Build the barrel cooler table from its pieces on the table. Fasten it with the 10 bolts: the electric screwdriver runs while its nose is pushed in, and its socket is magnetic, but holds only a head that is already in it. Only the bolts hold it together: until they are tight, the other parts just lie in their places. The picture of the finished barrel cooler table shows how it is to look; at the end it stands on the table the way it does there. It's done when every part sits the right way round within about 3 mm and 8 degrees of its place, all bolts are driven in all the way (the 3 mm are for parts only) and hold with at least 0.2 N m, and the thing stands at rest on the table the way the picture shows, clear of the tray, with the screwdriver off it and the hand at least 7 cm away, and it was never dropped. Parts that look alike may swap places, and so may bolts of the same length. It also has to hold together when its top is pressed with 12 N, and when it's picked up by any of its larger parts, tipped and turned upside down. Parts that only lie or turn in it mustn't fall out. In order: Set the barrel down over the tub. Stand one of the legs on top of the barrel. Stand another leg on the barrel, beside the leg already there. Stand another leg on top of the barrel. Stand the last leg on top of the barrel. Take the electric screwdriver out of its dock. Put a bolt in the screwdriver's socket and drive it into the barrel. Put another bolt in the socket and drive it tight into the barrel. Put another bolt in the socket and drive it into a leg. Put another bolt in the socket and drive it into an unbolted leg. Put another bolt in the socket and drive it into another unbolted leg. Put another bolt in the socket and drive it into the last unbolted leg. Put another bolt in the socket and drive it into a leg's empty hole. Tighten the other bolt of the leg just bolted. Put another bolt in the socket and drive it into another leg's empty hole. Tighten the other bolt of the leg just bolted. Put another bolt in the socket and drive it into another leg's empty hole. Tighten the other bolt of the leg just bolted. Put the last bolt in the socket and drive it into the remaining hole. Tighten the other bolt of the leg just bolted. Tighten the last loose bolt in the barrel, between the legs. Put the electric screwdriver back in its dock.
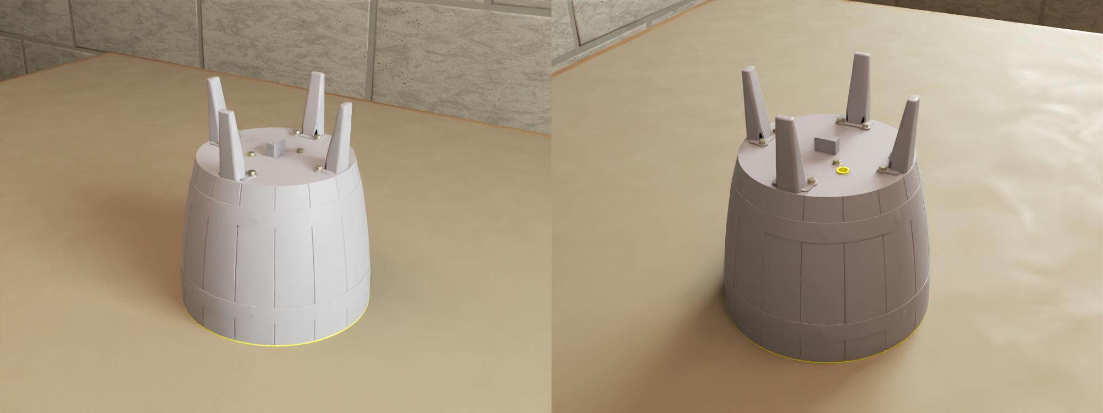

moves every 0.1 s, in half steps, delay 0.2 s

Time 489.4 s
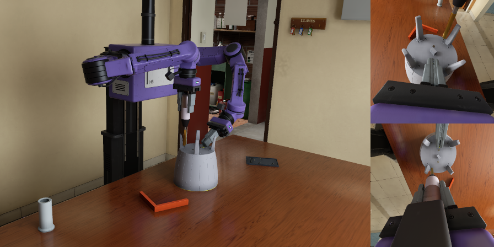C515 R504583599498600501582502443035e427543571 L526617610440558445433501574002e560533705

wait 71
R501498502
R501498504
R502500506
R499502504
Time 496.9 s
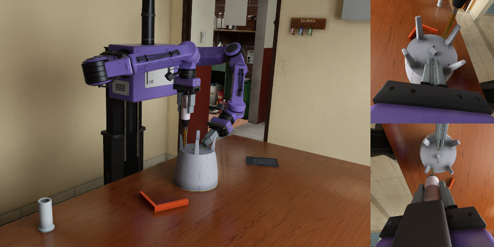C515 R504583600498600501582502443035e427543571 L526617610440558445433501574002e560533705

hold
R499502502
R499502502
hold
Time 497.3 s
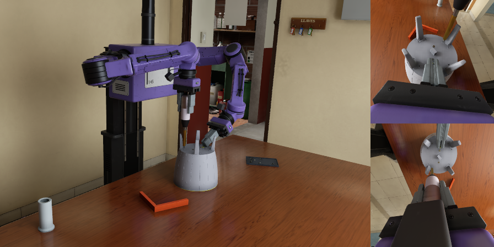C515 R504584600499600501582502443035e427543571 L526617610440558445433501574002e560533705

R500502500
hold
hold
hold
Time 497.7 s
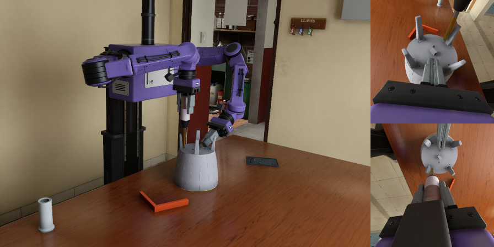C515 R503584600499600501582502443035e426543571 L526617610440558445433501574002e560533705

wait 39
R500500500
hold
R500502500
R500502500
R500502500
R500502500
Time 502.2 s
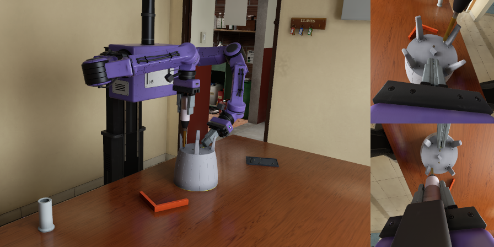C515 R503585600499600501582502443035e426543571 L526617610440558445433501574002e560533705

hold
hold
R502502501500502500500
hold
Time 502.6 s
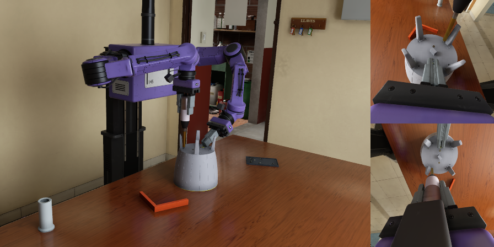C515 R503585600499600501582502443035e426544571 L526617610440558445433501574002e560533705

hold
hold
hold
hold
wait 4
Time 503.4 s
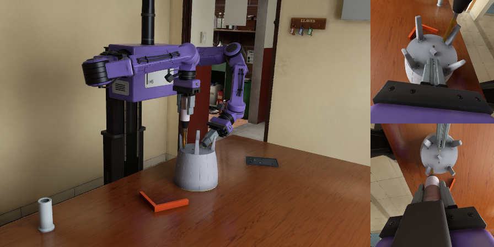C515 R504585601498600501582502443035e427543571 L525617610440558445433501574002e560533705

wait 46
R500498500
R500496500
hold
R502494499
hold
R502494499
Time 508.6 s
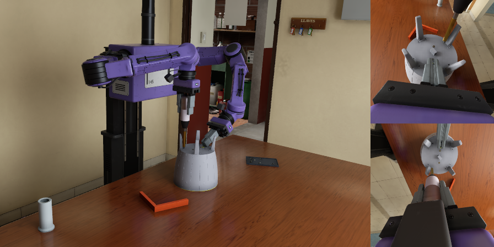C515 R503585601499600501582502443035e426544571 L526617610440558445433501574002e560533705

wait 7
R499500498
R499502498
hold
R500502500
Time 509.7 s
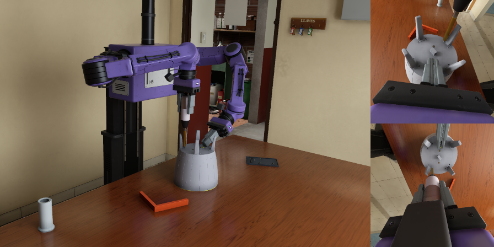C515 R504584600499600501582502443035e427543571 L526617610440558445433501574002e560533705

R500502500
hold
R501502498
R504500499
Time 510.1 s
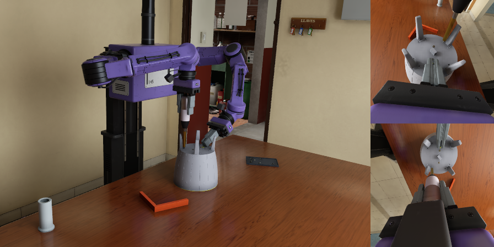C515 R504585600499600501582502443035e426544571 L526617610440558445433501574002e560533705

R504500501
R503498503
R500498506
R495498505
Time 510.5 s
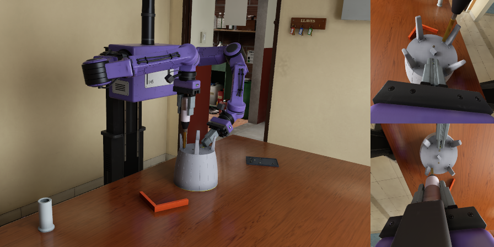C515 R504586600498600501582502443035e427544571 L526617610440558445433501574002e560533705

R492498502
R493498498
R497498495
R501498496
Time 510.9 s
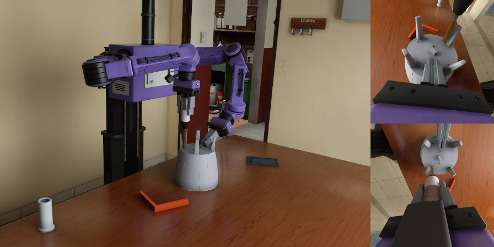C515 R503586601499600501582502443035e426544571 L526617610440558445433501574002e560533705

R505498495
Re504506501
R508498498
R506498500
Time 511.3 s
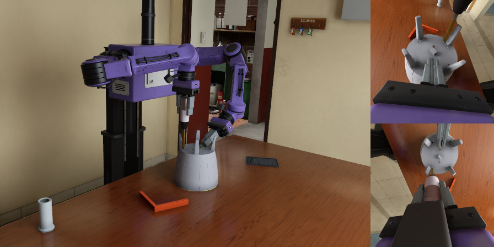C515 R503586600499600501582502443035e426544571 L526617610440558445433501574002e560533705

R505496503
R501498502
R497498503 L499506502
R496498501
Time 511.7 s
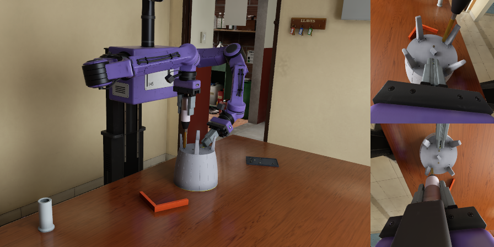C515 R504586600499600501582502443035e427545571 L526617610440558445433501574002e560534706

R496498501
hold
hold
hold
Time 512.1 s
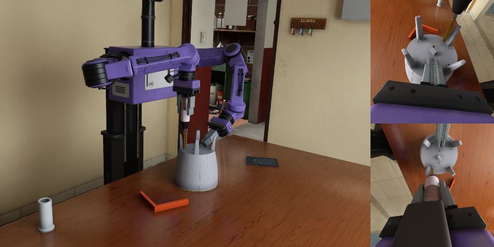C515 R504586600499600501582502443035e427545571 L525617610440558445433501574002e560534706

hold
R501500502
hold
hold
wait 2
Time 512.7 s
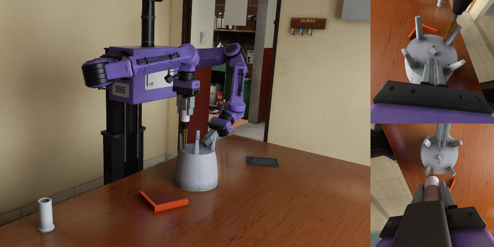C515 R503586601499600501582502443035e426545571 L525617610440558445433501574002e560534706

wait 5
R500500500
hold
R502502499
hold
R501502498
hold
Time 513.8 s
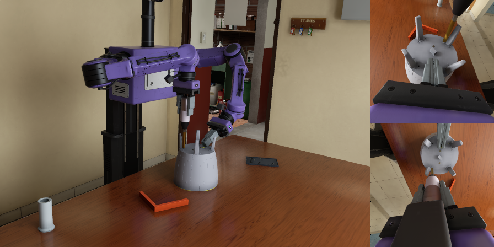C515 R503586601499600501582502443035e427545571 L525617610440558445433501574002e560534706

R501504498
hold
hold
R503504497
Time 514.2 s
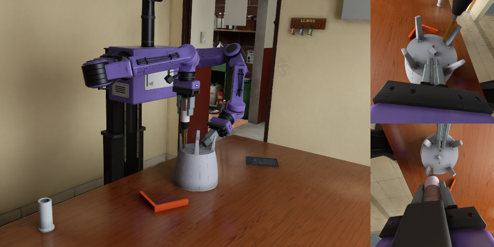C515 R503586601499600501582502443035e426545571 L525617610440558445433501574002e560534706

R505504497
R507504494
hold
hold
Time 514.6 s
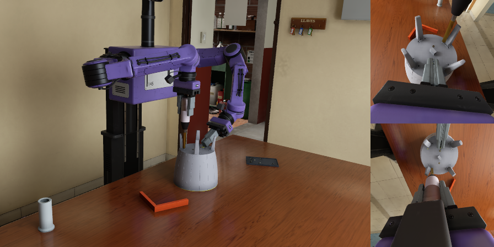C515 R504586600498600501582502443035e427545571 L525617610440558445433501574002e560534706

hold
R499502498
R498502501
hold
R498504501
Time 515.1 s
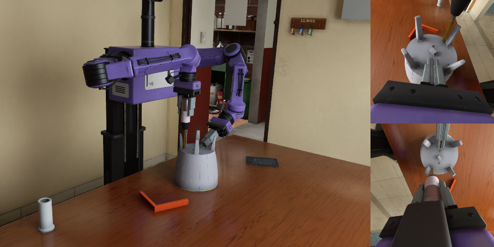C515 R504586600498600502582503443035e427545571 L525617610440558445433501574002e560534706

hold
hold
hold
hold
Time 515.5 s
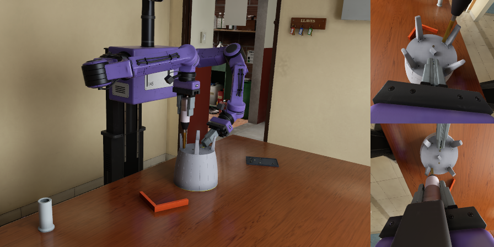C515 R503586600499600501582502443035e426545571 L525617610440558445433501574002e560534706

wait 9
R500506500
R502508499
hold
R502508499
hold
hold
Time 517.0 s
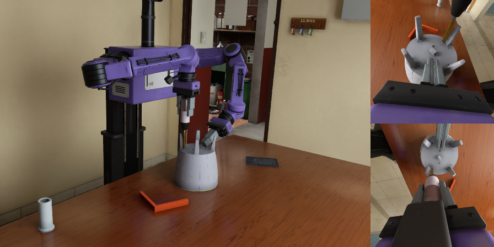C515 R504587600499600501582502443035e426545571 L525617610440558445433501574002e560534706

hold
hold
hold
hold
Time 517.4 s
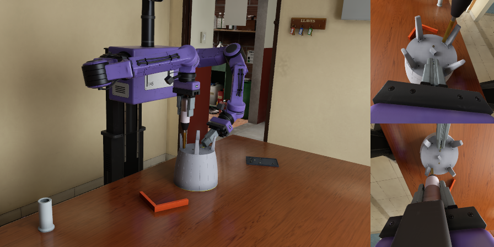C515 R504587601499600501582502443035e427545571 L525617610440558445433501574002e560534706

hold
hold
hold
hold
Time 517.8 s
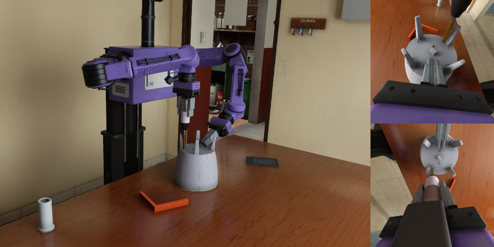C515 R504587601499600501582502443035e427545571 L525617610440558445433501574002e560534706

hold
hold
R500500500
R500498500
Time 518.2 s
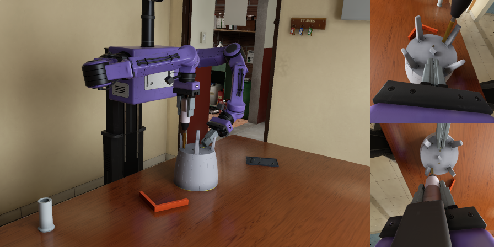C515 R504587601499600501582502443035e427545571 L525617610440558445433501574002e560534706

hold
R500500500500500500500
hold
hold
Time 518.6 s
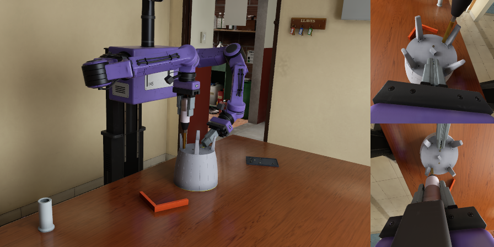C515 R504587601499600501582501443035e426545571 L525617610440558445433501574002e560534706

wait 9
R502500499
R502498499
R502496499
R500492500
R500486500
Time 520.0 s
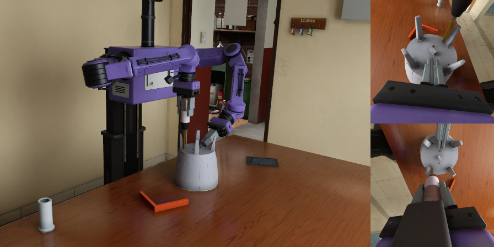C515 R504587601499600501582501443035e427545571 L525617610440558445433501574002e560534706

R500482500
R500482500
hold
hold
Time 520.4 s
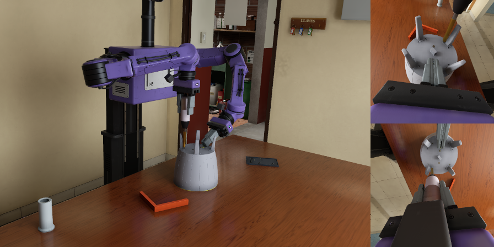C515 R504585601499600501582501443035e427544571 L525617610440558445433501574002e560534706

hold
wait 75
R503482497 L508492506
R505456495 L517474516
R514426496 L538456534
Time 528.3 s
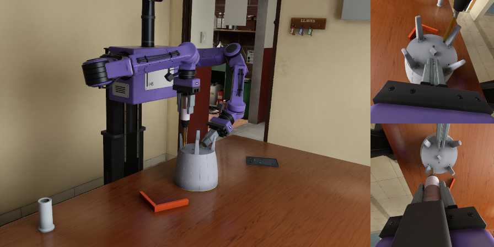C515 R504584601499600501582501443035e427544571 L525617610440558445433501574002e560534706

R520402505 L560446555
R542410526 L570456571496506493500
R567436551 L571472573492512484507
R588468570 L559492561485520475500
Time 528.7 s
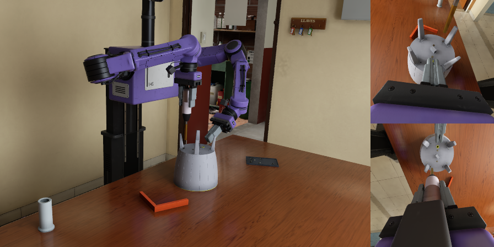C515 R505576600499600501582502443035e429539572 L530612614440558445433501574002e562529711

R599484580 L548508548482526470500
R602488581 L538516536481528466500
R602488581 L531520531480530464500
R602486583 L528520530480530464500
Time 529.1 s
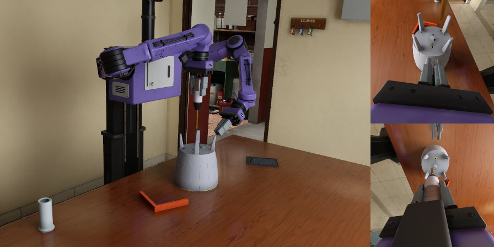C515 R519567610498600501582502443035e449533577 L541609625442562446442515580008e564525721

R603484585 L528520530480530464500
R602484581 L528520530480530464500
R598486574 L530520529480530464500
R582488561 L528520528481530466500
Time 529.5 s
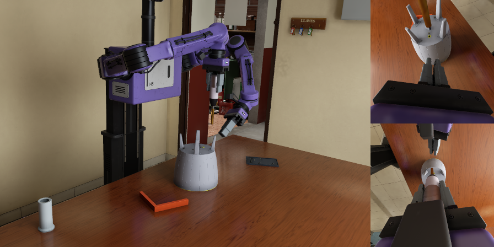C515 R536565623498600501582502443035e466530588 L546612629447567448460534585008e565525724

R565492549 L528522528481530466500
R543496532 L528522528483532465500
R525500518 L528522530483532465500
R512502507 L530520529483532465500
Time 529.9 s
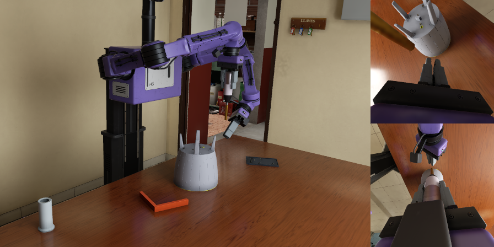C515 R548564632498600501582502443035e475528597 L550614633451570449480548585008e566526727

R504502501 L528520530483534465500
R500502500 L528520528485534465500
R498502501 L528520530485534465500
R498504501 L530520529485534467500
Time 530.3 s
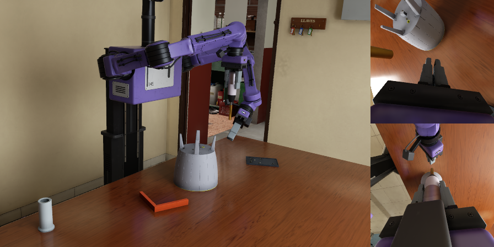C515 R551564634499600501582501443035e478528600 L555618637456574450505558581008e567527730

L530520529485534467500
R500502500 L528520530485534467500
L528520528487536466500
L528520528487536466500
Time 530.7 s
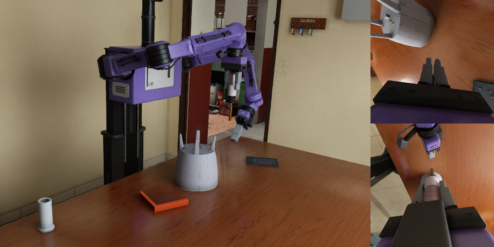C515 R551565634499600501582501443035e478529599 L559621642461578451531561572008e568528733

L528520528489536466500
L528520530488536468500e505512526
L528520530489536468500
L528520530489536468500
